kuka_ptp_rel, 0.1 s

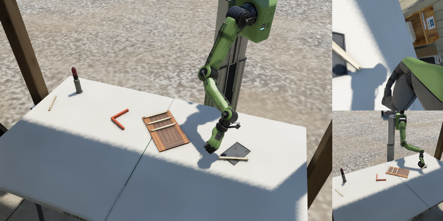R joints 2 38 72 -73 35, 357 -558 63, -48 -21 -85, 65 -74 -18, 0, tips 18 39 106, 19 52 108, 7 43 69, -10 41 61. Torso joints 820. Base. Camera 1086 -1291 1197, -64 41 -65, 55 84 -1

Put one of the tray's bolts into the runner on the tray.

PTP_REL {A1 -0.12, A2 0.09, A3 -0.03, A4 0.11, A5 0.07}
SET_base({forward 1.3, left 0.0, turn_left -1.11})
